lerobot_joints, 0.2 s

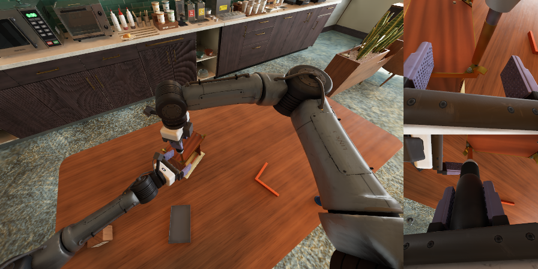R joints 101 29 -93 105 99 -89 28, 493 -83 367, 1 1 -100, 73 -69 0, 34. L joints 59 30 -88 106 14 -14 -133, 499 -64 211, 39 -88 -26, -92 -40 -1, 94. Torso joints 379. Base. Head -27 54. Camera 225 -33 759, 52 -27 -81, -45 -89 0
{"right_j1.pos": 100.6, "right_j2.pos": 29.3, "right_j3.pos": -93.5, "right_j4.pos": 104.5, "right_j5.pos": 99.2, "right_j6.pos": -88.7, "right_j7.pos": 28.0, "right_grip.pos": 36, "left_j1.pos": 58.6, "left_j2.pos": 30.4, "left_j3.pos": -87.6, "left_j4.pos": 106.2, "left_j5.pos": 14.4, "left_j6.pos": -13.8, "left_j7.pos": -132.7, "left_grip.pos": 100, "t1.pos": 379.4, "forward.pos": 0.0, "left.pos": 0.0, "turn_left.pos": 0.0, "pan.pos": -27.0, "tilt.pos": 54.0}

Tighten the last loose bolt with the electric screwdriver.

{"right_j1.pos": 100.6, "right_j2.pos": 28.0, "right_j3.pos": -93.2, "right_j4.pos": 103.3, "right_j5.pos": 99.3, "right_j6.pos": -88.8, "right_j7.pos": 28.2, "right_grip.pos": 0, "left_j1.pos": 58.6, "left_j2.pos": 30.4, "left_j3.pos": -87.7, "left_j4.pos": 106.1, "left_j5.pos": 14.6, "left_j6.pos": -13.8, "left_j7.pos": -132.6, "left_grip.pos": 100, "t1.pos": 379.8, "forward.pos": 0.1, "left.pos": 0.0, "turn_left.pos": 0.0, "pan.pos": -27.1, "tilt.pos": 53.9}
